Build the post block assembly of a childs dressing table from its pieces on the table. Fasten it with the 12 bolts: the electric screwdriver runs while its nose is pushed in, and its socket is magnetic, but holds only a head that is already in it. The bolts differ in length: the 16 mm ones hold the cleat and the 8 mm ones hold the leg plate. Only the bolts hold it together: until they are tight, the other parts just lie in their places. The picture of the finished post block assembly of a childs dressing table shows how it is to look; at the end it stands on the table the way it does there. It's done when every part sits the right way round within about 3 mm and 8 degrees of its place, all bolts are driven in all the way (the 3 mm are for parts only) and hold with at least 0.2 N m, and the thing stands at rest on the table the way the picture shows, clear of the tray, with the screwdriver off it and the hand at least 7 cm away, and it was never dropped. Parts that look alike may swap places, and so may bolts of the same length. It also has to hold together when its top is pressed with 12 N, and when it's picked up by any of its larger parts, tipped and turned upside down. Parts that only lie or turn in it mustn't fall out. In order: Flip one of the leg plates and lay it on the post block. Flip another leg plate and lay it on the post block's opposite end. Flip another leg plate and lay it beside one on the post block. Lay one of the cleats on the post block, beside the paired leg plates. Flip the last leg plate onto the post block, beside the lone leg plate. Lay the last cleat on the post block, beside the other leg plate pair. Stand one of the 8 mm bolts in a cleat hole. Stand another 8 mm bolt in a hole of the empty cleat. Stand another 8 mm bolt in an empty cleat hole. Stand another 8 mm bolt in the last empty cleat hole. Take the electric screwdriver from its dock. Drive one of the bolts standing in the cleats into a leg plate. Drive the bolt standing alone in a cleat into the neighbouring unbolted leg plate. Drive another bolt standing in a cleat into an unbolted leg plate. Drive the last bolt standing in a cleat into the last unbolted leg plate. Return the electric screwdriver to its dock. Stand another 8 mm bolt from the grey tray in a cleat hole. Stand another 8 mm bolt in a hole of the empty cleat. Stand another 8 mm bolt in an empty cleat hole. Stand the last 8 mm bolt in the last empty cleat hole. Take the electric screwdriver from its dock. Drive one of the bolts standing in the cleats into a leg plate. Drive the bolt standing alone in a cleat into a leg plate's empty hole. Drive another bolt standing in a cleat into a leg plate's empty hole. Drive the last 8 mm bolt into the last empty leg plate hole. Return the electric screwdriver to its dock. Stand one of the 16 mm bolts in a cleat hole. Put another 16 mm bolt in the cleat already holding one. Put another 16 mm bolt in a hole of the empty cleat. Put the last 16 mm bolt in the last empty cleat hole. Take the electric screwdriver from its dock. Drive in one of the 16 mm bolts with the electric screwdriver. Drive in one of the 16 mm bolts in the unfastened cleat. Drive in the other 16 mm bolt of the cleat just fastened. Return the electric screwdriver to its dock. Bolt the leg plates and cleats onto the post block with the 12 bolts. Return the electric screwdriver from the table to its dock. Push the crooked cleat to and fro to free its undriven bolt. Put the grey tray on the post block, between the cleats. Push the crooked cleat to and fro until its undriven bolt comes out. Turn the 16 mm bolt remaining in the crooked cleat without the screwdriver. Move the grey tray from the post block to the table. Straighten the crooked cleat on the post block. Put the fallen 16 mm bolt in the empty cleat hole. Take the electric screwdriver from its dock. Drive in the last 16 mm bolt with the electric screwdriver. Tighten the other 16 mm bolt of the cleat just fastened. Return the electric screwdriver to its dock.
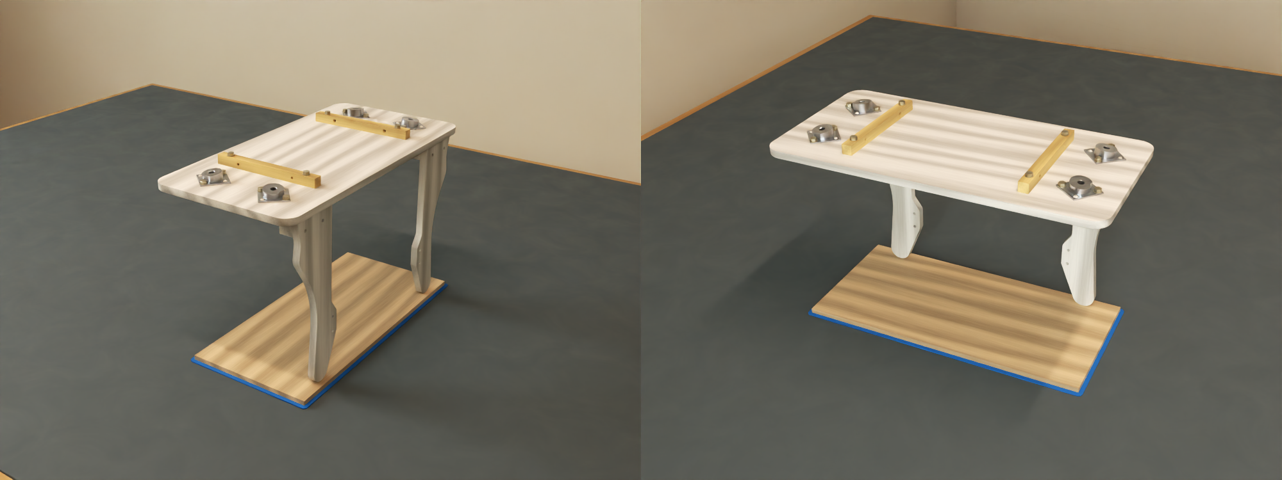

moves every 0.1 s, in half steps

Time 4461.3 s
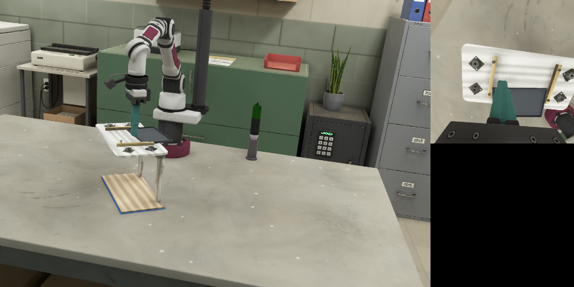C519 R447612588499600502453498588000

R466500418497474500500
R468500424498474501500
R480502453
R491504482497496500500
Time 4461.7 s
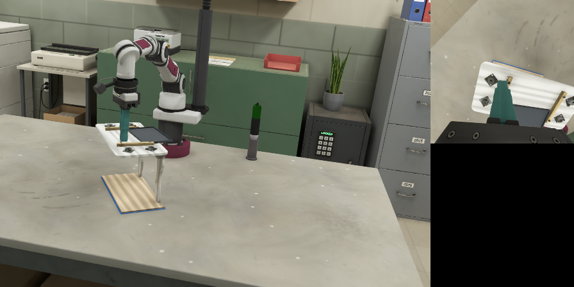C519 R442612576499600502441498581000

R498510494
R500516497
R500516497
R502514499498500501500
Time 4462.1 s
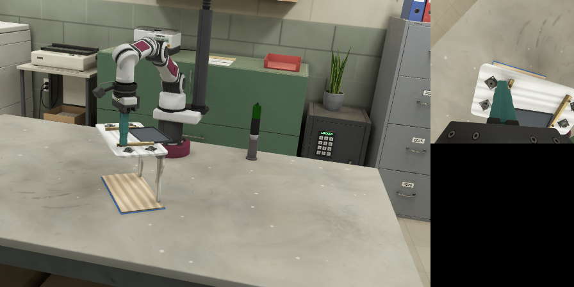C519 R442616576499600501441499581000

R500512500
R500508500
hold
R500502500
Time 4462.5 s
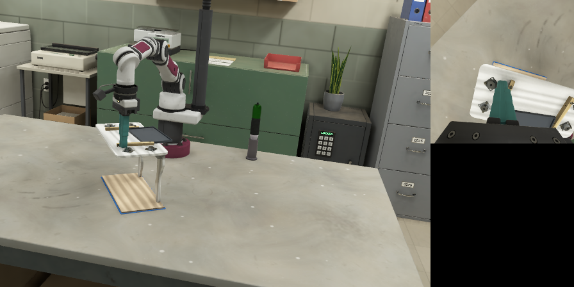C519 R442617576499600501441499581000

hold
hold
hold
hold
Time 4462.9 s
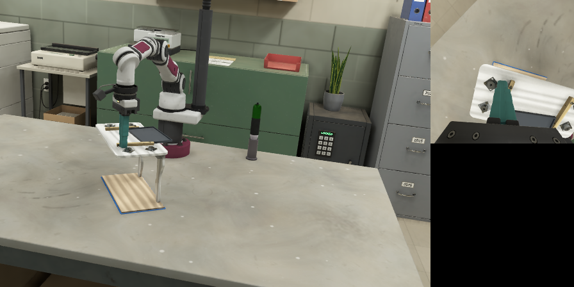C519 R442617576499600501441499581000

hold
hold
R500500500500500500528
hold
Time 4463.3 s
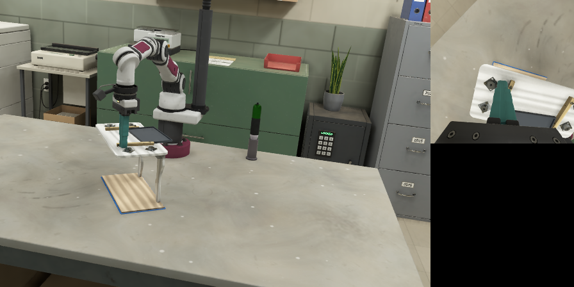C519 R442617576499600501441499581000

R498500501
hold
hold
hold
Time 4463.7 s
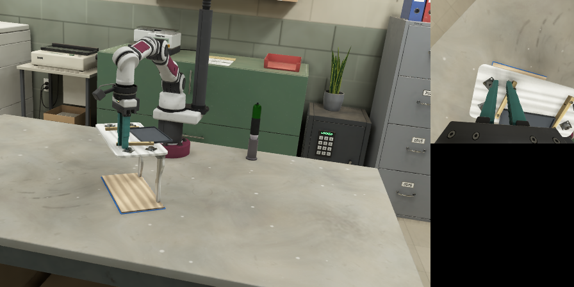C519 R442617576499600501442499581017

hold
hold
hold
hold
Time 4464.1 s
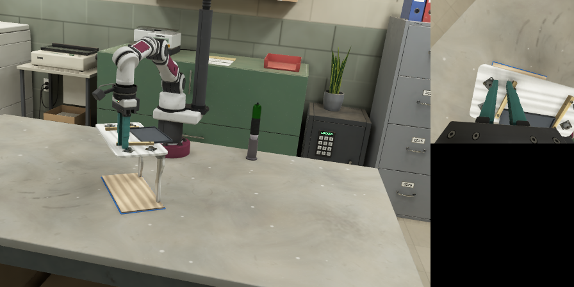C519 R442617576499600501442499582018

hold
hold
hold
hold
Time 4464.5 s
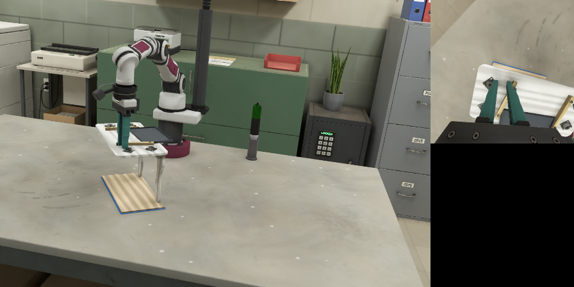C519 R442617576499600501442499582018

hold
hold
hold
hold
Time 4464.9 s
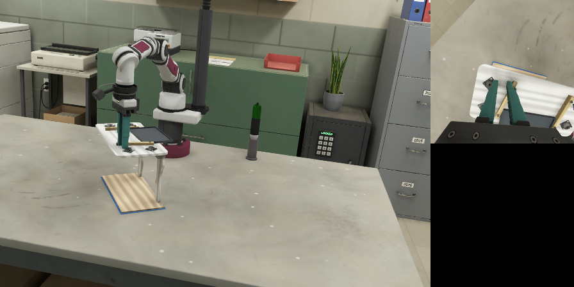C519 R442617576499600501442499582018

hold
hold
hold
hold
